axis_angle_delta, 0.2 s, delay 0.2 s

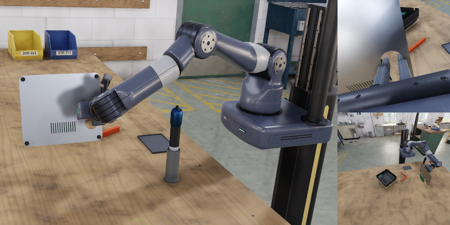R 672 7 171, -3 -92 -38, -100 2 2, 19. Base. Camera 1008 1332 664, -39 -86 -33, -92 38 8

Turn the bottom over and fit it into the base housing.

position: 0.0 0.0 0.1; rotation: -0.16 -0.99 -0.01 1.0; gripper: 3.6
base: 0.0 -1.7 -0.1
